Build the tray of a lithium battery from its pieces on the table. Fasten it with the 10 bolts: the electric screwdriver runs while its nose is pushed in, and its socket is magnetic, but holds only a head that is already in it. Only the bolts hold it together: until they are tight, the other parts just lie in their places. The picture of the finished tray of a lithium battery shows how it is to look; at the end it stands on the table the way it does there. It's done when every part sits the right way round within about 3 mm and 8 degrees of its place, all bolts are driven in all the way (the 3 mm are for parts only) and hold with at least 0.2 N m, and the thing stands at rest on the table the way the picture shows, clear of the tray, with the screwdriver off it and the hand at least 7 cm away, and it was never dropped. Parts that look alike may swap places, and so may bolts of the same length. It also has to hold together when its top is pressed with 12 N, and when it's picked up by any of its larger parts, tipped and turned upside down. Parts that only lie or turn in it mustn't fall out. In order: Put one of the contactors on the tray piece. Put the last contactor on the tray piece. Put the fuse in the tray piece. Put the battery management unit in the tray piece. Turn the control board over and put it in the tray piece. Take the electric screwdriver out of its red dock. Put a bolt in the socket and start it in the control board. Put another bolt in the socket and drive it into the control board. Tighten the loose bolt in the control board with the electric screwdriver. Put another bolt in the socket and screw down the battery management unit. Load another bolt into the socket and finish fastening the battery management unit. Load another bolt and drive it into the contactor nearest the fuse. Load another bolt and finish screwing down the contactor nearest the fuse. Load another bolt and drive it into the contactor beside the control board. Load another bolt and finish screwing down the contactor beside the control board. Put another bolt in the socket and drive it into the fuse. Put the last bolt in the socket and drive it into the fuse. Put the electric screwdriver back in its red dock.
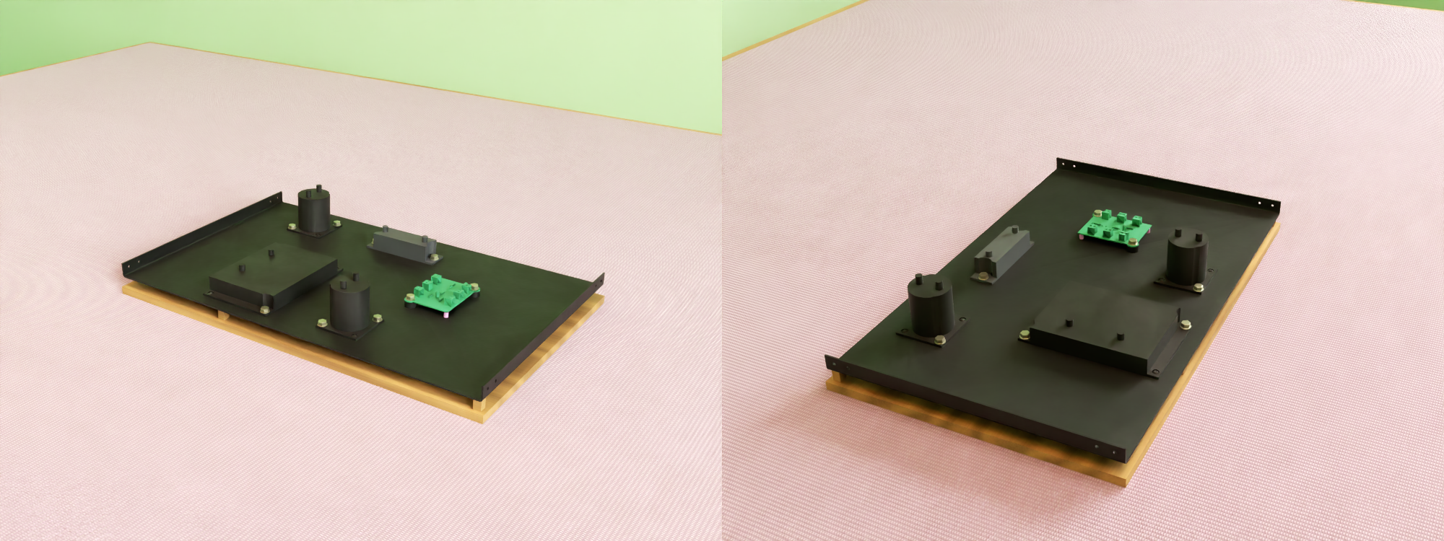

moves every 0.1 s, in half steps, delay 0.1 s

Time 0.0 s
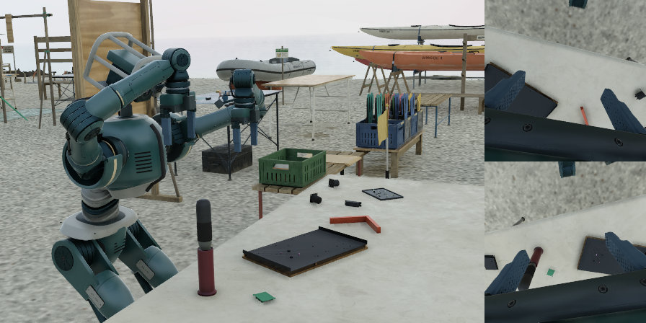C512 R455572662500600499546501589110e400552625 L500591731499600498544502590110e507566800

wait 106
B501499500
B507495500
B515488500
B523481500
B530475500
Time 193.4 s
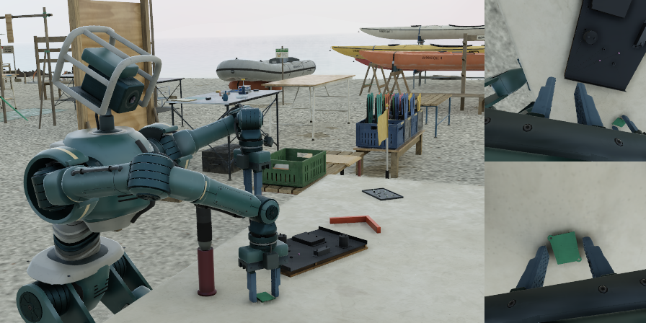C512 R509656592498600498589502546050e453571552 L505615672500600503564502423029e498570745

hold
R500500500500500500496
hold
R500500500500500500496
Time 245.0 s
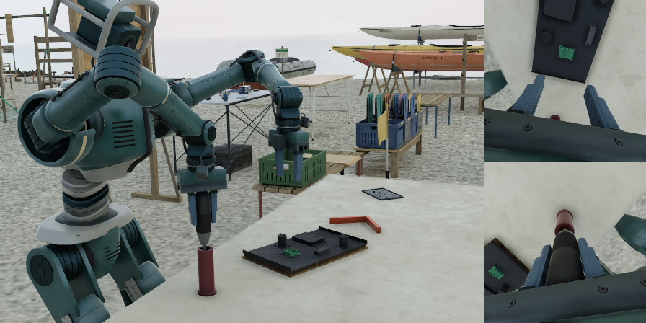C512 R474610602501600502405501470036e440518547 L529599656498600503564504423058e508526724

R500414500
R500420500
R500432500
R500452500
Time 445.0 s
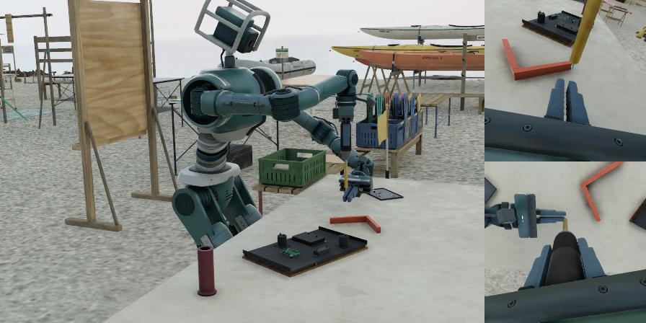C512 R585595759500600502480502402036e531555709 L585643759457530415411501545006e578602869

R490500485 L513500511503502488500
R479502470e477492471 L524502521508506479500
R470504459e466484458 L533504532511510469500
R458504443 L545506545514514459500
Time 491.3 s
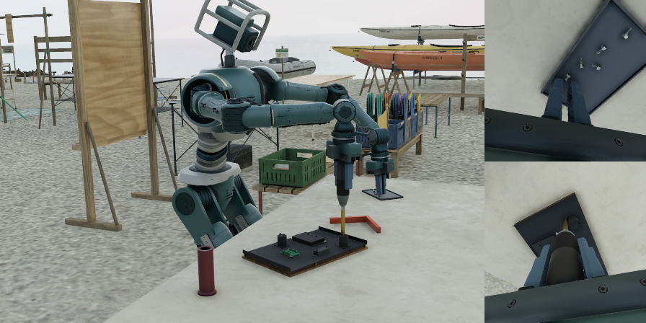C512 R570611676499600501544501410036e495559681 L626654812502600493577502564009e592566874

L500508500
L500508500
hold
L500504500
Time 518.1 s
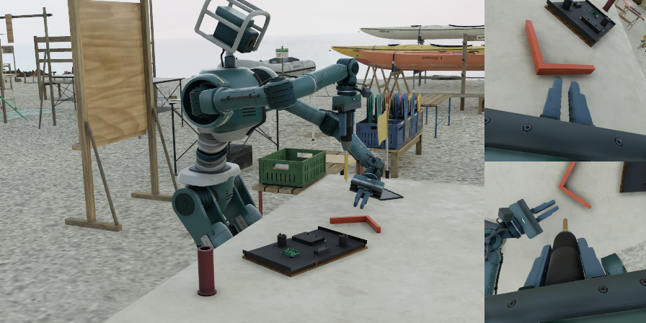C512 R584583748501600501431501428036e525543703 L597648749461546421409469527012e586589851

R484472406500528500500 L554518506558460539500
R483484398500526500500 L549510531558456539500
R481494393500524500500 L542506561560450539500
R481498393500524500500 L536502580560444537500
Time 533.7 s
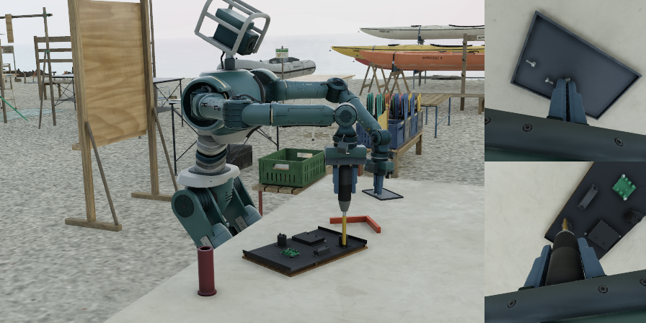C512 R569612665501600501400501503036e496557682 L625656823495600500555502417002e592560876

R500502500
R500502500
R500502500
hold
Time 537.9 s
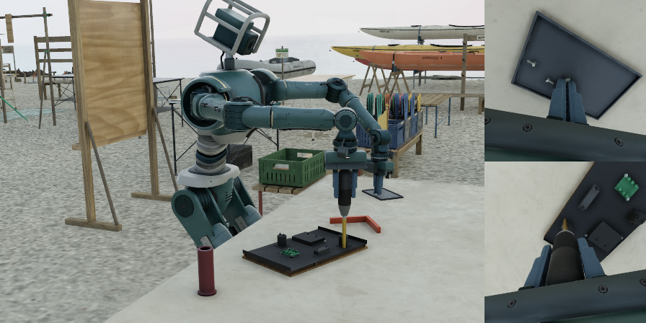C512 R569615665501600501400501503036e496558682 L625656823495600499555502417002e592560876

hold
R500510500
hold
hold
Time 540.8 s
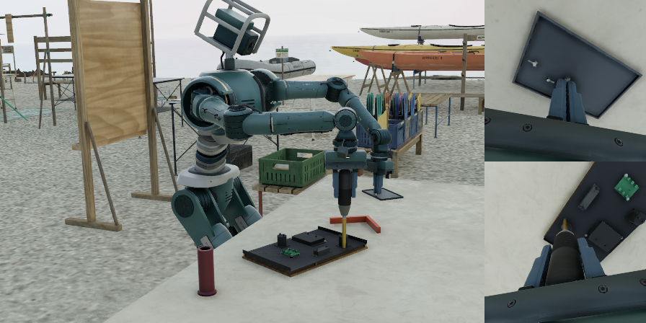C512 R569615665501600501400501503036e496564682 L625655823495600499555502416002e592559876

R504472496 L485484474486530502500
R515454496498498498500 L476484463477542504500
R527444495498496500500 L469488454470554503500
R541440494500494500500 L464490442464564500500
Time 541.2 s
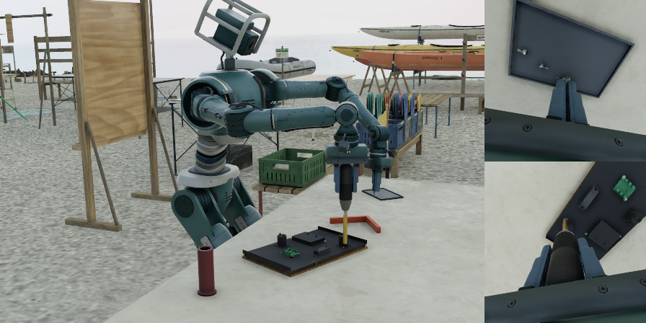C512 R570610664501600501400501503036e498562682 L622652818492599491536494407003e591559878

R555438496500492500500 L459494435460572498500
R560442503498490500500 L457496433454574493500
R561448517498490500500 L457496433451574491500
R555456532498490500500 L459494433449572484500
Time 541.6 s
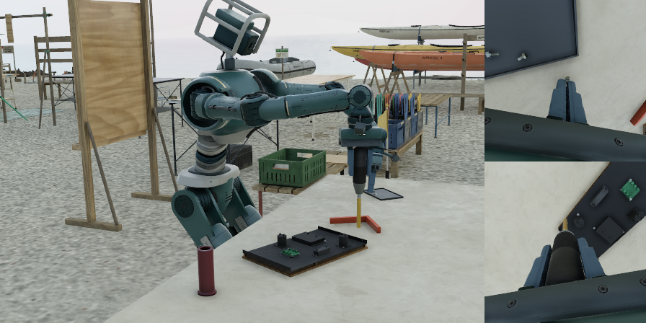C512 R580598663501600501400501497036e511555690 L614650805484594470488468406002e590565881

R545466549500488500500 L459492433446570480500
R531476568500488500500 L457494433444566476500
R517484586500488498500 L457494433443564472500
R507492599500488498500 L457494435441560467500
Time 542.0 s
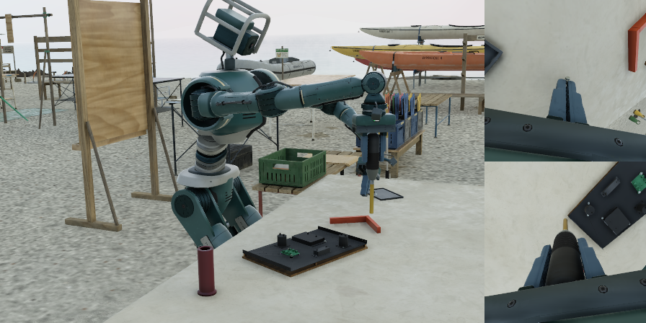C512 R590591673501600500401501489036e521550698 L605649790474581447442443442002e589575881

R503496605502490500500 L457492437439554465500
R502498609502490502500 L457492437438550461500
R500498609502488500500 L457492435434548457500
R500498609500488500500 L461492437436542457500
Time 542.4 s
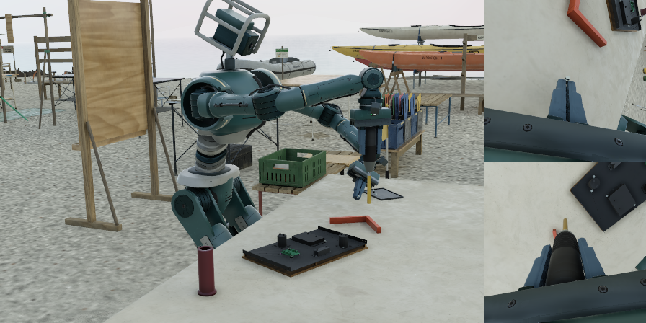C512 R591590694501600501402501481036e518552696 L596647776466561429415448496002e585587879

R500498609500490500500 L462490444440536459500
R500498611502488500500e520494518 L467492452448528462500
R500498609502488500500e522484522 L474494461455520467500
R498498606500488500500 L481496470466514476500
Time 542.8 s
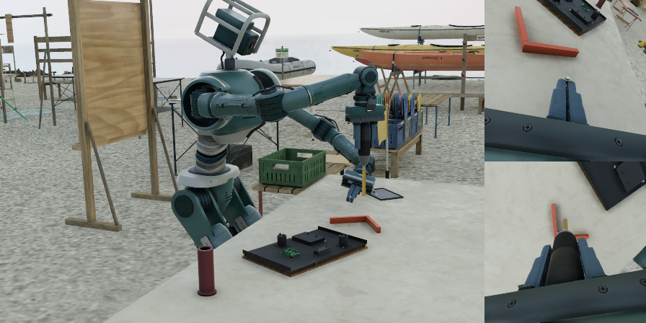C512 R591590720501600501404501472036e522552699 L588645763459537416409486538002e578603872

R498500606500488500500 L486498480478510483500
R495500604500488500500 L493496489487506491500
R487504599502486500500 L496498496
R482510591502486500500
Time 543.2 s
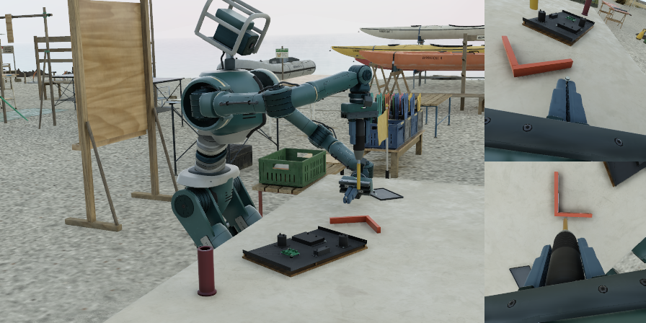C512 R591591739501600500406501465036e527552704 L585645760457529414411501545002e576606869

R480516576500486500500
R479522560500488500500
R481526542500490500500
R485526527
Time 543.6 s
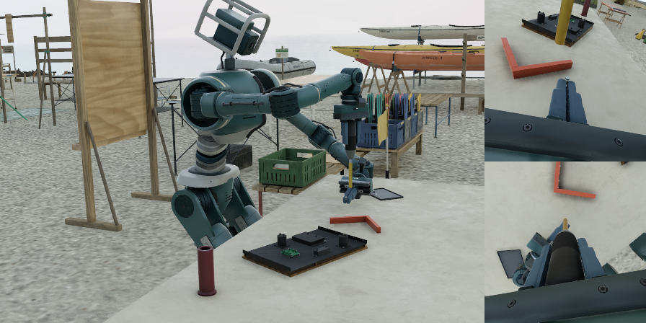C512 R587595757501600501411501455036e530554709 L585645759457528414411501545002e576606869

R491524513
R495518506500498500500
R498512502
R500508500
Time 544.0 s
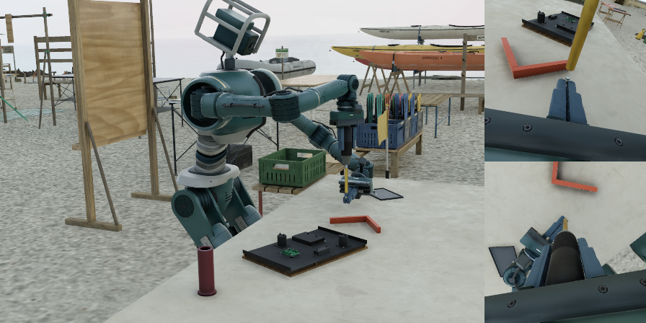C512 R585600759501600501412501453036e531556709 L585645759457528414411501545002e576606869

hold
hold
hold
hold
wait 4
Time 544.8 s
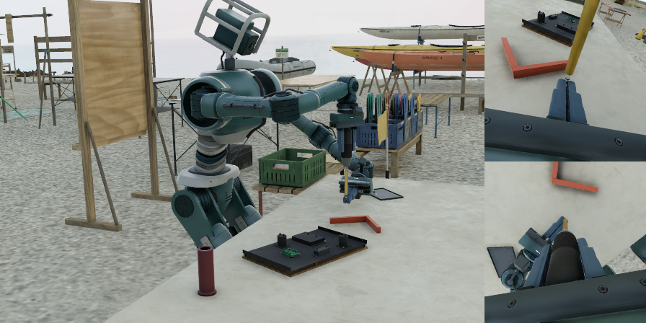C512 R585601759501600501412501453036e531557709 L585645759457528414411501545002e576606869

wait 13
L500498500
L500494500
L500490498
hold
L500496498
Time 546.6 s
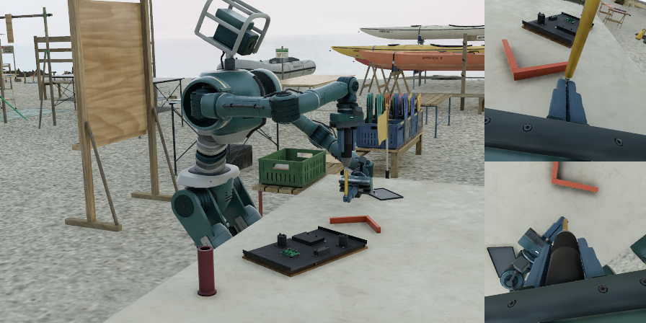C512 R585601759501600501412501453036e531557709 L585643759457528414411501545002e576606869

L500498500
hold
L498498500
L498498500
L500496500
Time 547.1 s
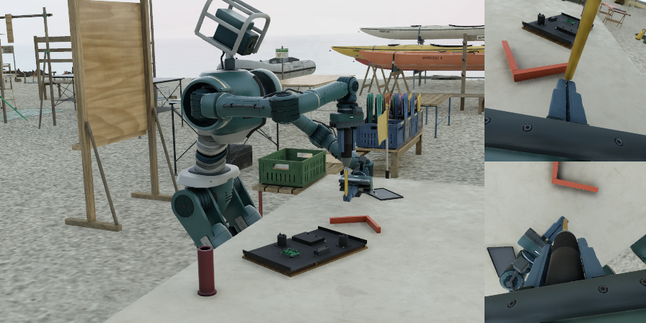C512 R585601759501600501412501453036e531557709 L585643759457528414411501545002e576606869

hold
L500496500
L500498500
hold
L500500500
hold
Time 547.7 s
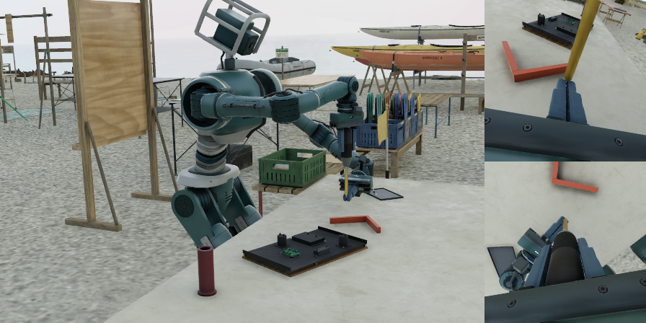C512 R585601759501600501412501453036e531557709 L585642759457529414411501545002e577605870

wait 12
R500498500500496500500
R500500500500484500500
R500500500500470500500
R500500500500462500500
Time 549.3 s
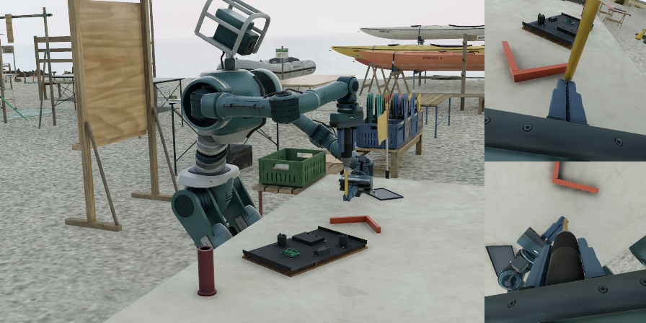C512 R585601759501600501414501449036e531557709 L585643759457529414411501545002e576605870

R500500500500460500500
R498500500500462500500
R498500500500462500500
R498502498500462500500
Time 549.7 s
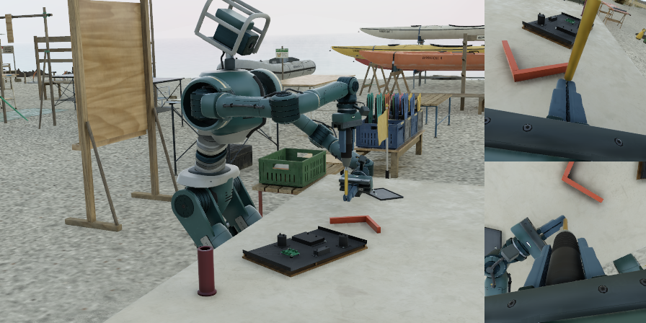C512 R585601759500600501432501427036e530557709 L585643759457529414411501545002e576605870

R500500498500462500500
R500500498500462500500
R502500500500462500500
R502500500500462500500
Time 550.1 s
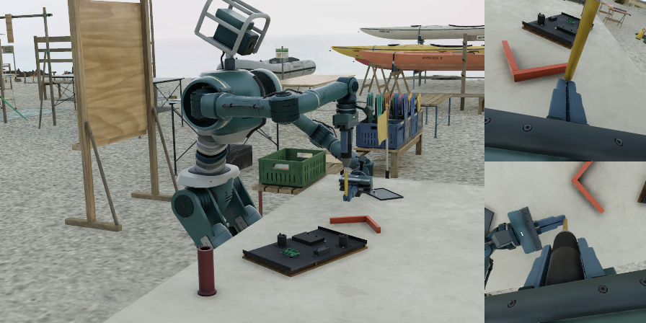C512 R585601759500600502454501411036e530557709 L585643759457529414411501545002e576605870

R502500502500462500500
R500500504500462500500
R500500504500462500500
R498498502500462498500
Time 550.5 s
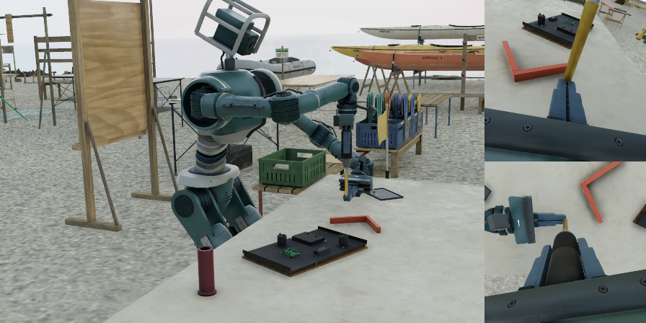C512 R586601759499600501481501402036e531557709 L585643759457529414411501545001e576605870

R496498500500462498500
R498500500502462500500
R500500498502462502500
R500500500500462500500
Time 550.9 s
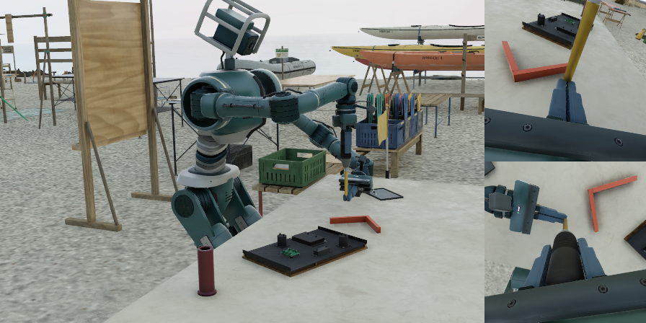C512 R585602759499600501512501401036e530557709 L585643759457529414411501545002e576605870

R500500500500462500500
R500500500500462500500
R500500500500466500500
R500500500500478500500
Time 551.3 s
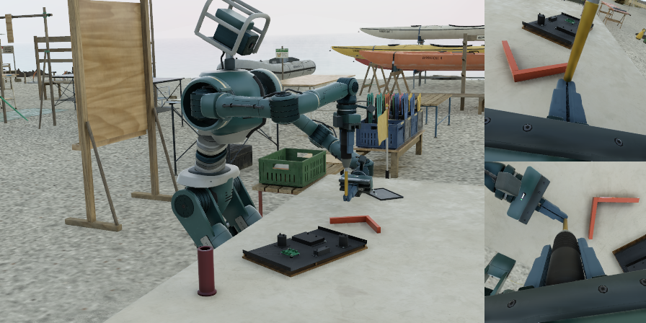C512 R585602760499600501535502407036e530557709 L585643759457529414411501545002e576605870

R500500500
hold
hold
hold
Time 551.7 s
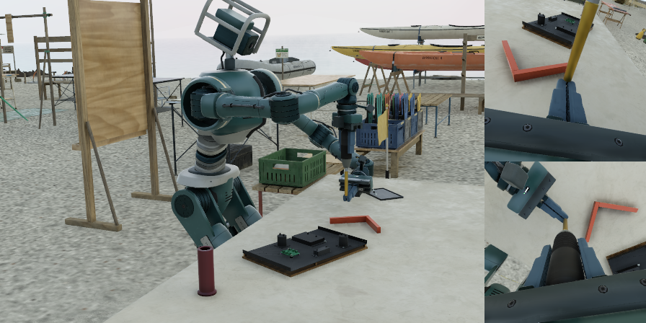C512 R586602760499600501544502410036e530557709 L585643759457529414411501545002e576605870

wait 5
L500498500498500500514
L500498500498500500506
R500496500
R500484500
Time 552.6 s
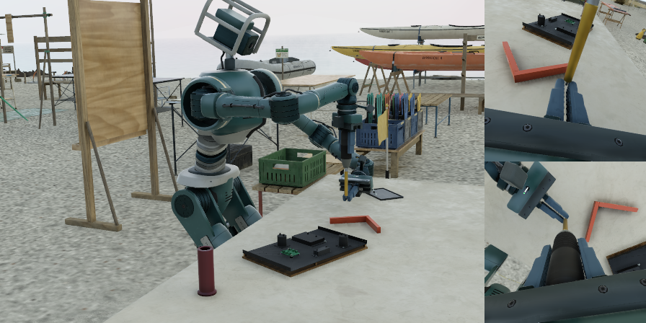C512 R585602760499600501544502410036e530557709 L585643759457528414411502545006e576606870

R500472502
R500464502 L498502502
R500466500
R500478500
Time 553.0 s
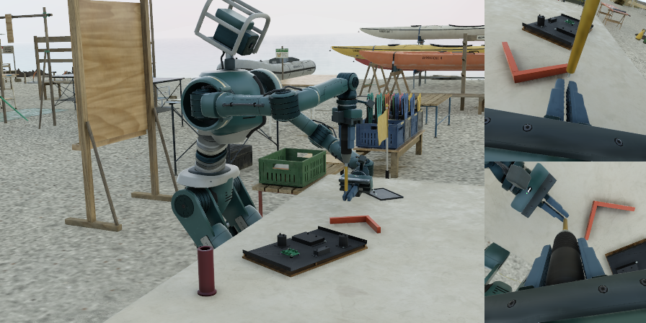C512 R585597760499600501544502410036e530555709 L585642759457528414411502545006e576606870

hold
hold
hold
hold
hold
hold
R500496500
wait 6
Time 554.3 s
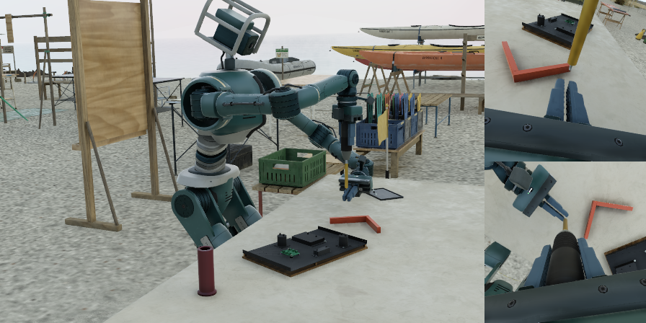C512 R586595760499600501544502410036e530554709 L585643759457528414411501545006e576606870

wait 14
R498498498 L500500502502500500504
R493498493 L498502504508498501500
R486500482 L497502510514496502500
R475500469 L492504515524494503500
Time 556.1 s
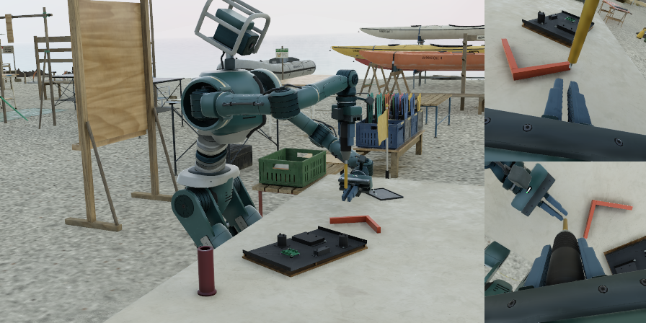C512 R584595758499600501544502410036e529554707 L585643760458532415410499544009e577604871

R465502454 L489506525536490502500
R454502439 L487508531548486503500
R446504426 L484510538556480504500
R440504419 L481510544562476503500
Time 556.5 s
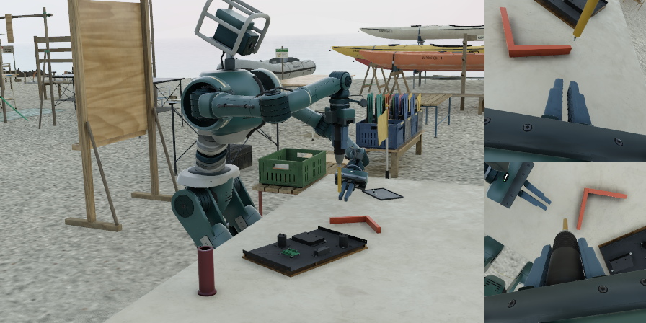C512 R577596748499600501544502410036e523555700 L583644765464553423407486535009e582596875

R437506417 L478508550564472501500
R437506415 L480508552564468499500
R439506413 L482510554563464497500
R437504413 L488508553561458499500
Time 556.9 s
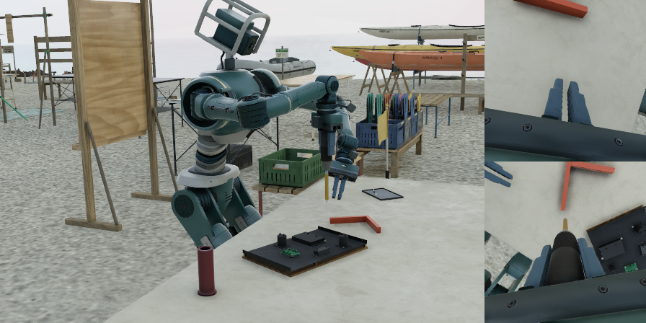C512 R564598731499600501544502410036e507557687 L578646775478583448403478506009e590577875

R435506412 L496506554556450500500
R433506412 L506504553548440501500
R435504410 L514500552540432504500
R435504410 L527500549531422509500
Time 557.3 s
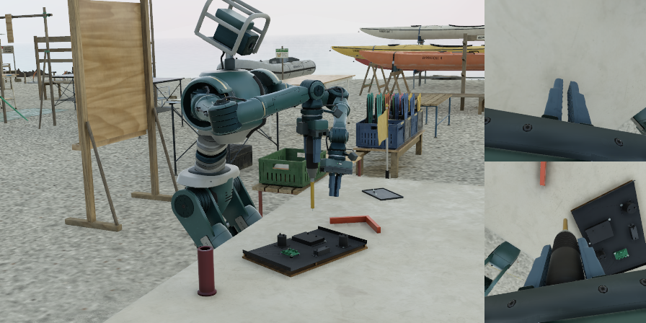C512 R550599712499600502544502410036e486559678 L579648787492597476409483461009e593568870

R433506412 L537500546523414511500
R435506412 L543500545517408512500e495492526
R437508415 L545500545513406511500
R444512425 L548500543511404509500
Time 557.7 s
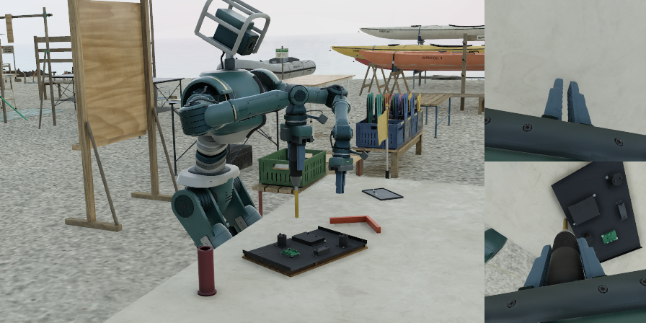C512 R536601694499600502544502410036e466559676 L586647797495599487451487414009e592566874

R453518437 L548500543511404509500
R463522452 L548498543511404509500
R473526467 L550498544511404509500e493494525
R484526482e479498504 L550498544509404507500
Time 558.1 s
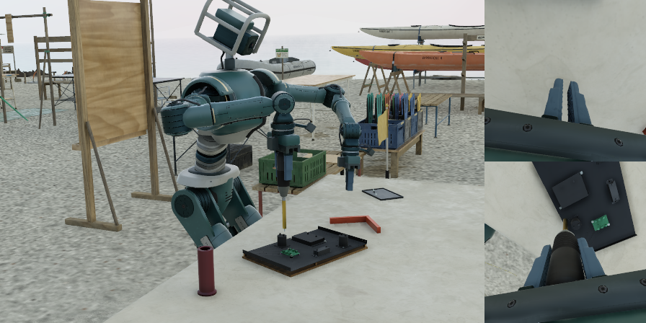C512 R527605681499600502544502410036e453559677 L596647806496600492519493402009e590566881

R493524491 L552498544510404505500
R498516498 L552498544508404505500
R500512500 L552502544506404505500
R500504500 L554498540504404502500
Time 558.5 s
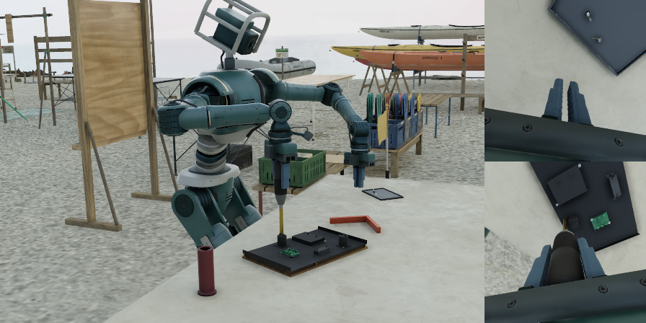C512 R525610680499600502544502410036e450559678 L607647815496600495578500437009e588565885

L556498536504408502500
L553502532502416502500
L547508529500426500500
L540510522500440500500
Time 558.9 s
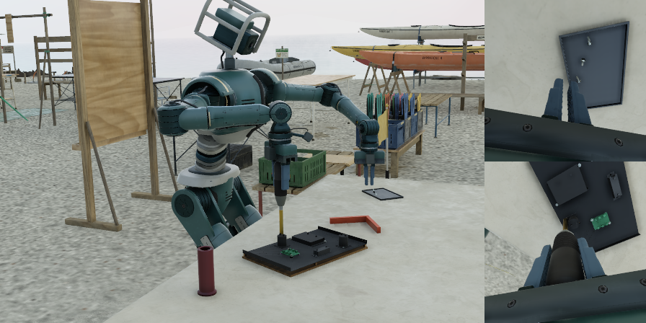C512 R525611680499600502544502410036e450559678 L617647822498600494600502496009e587565889

L533512516500454500500
L519514508498472500500
L510516505498484500500
L504512502
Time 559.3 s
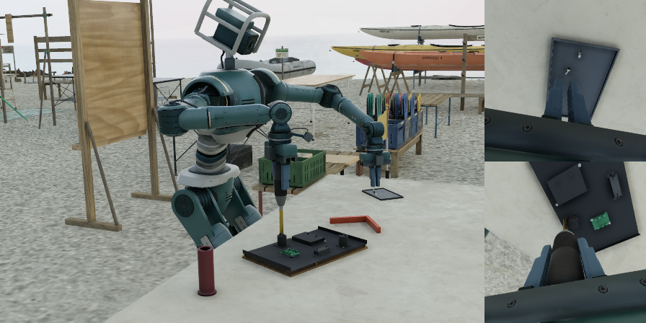C512 R525611680499600502544502410036e450559678 L623650825500600493597502525009e587567889

L502508500
L500504500
hold
hold
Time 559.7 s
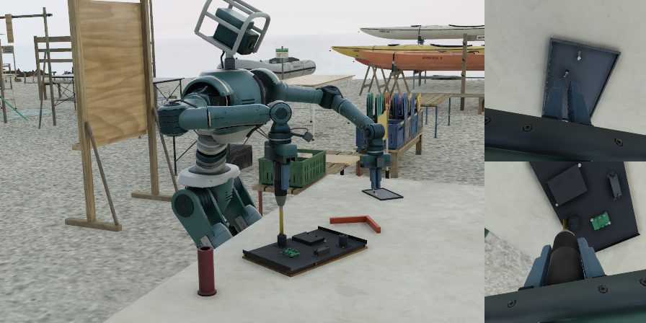C512 R525611680499600502544502410036e450559678 L623651825500600493596502527009e587568889

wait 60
L498502500500506500500
L498506500500518500500
L496510500500526500500e503496494
L494510499500528500500
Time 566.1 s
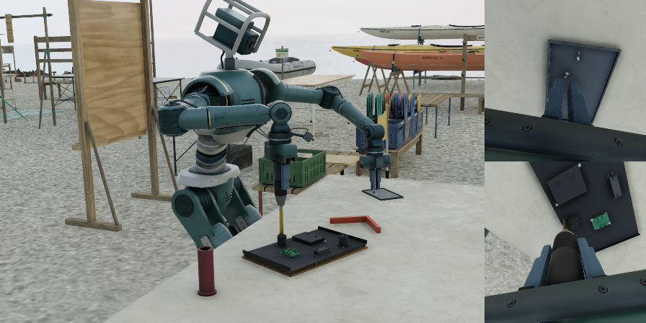C512 R525611680499600502544502410036e450559678 L623652825499600493598502518009e587568888

L496508500500522500500
L498510500
L500510500
L500510500
